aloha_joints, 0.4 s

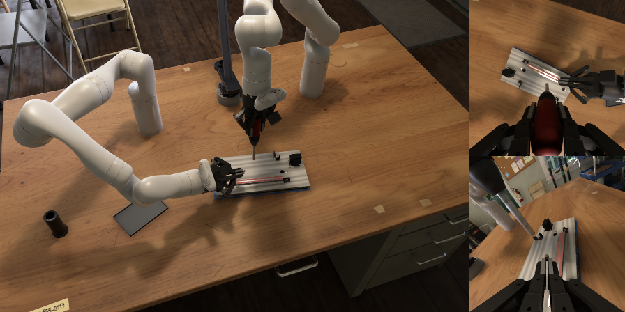R joints -40 74 -54 104 -14 44 93, 434 -114 96, -23 89 -39, 90 4 -44, 2. L joints 79 41 64 73 -35 86 -35, 417 -53 271, 1 1 -100, 26 -97 -1, 32. Camera 1155 -357 1109, -60 20 -77, 31 95 0
[1.385, 0.708, 1.109, 1.278, -0.613, 1.503, -0.615, 0.38, -0.702, 1.296, -0.943, 1.814, -0.246, 0.776, 1.620, 0.02]

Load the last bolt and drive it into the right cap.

[1.384, 0.708, 1.109, 1.276, -0.613, 1.505, -0.616, 0.00, -0.711, 1.428, -1.033, 1.806, -0.156, 0.737, 1.840, 0.00]
